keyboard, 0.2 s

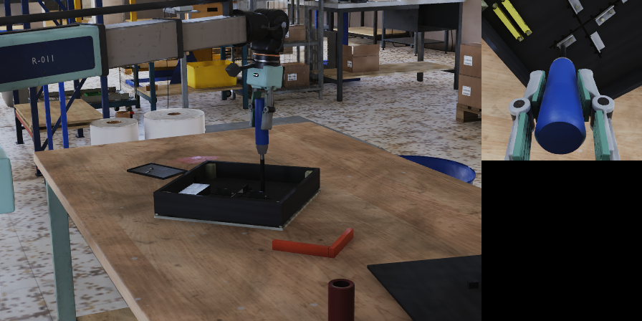R 38 379 1849, -10 99 -8, -61 0 80, 31. Base. Camera 583, -1 25 97, 100 2 0

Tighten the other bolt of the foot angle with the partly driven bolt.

> r2 x10
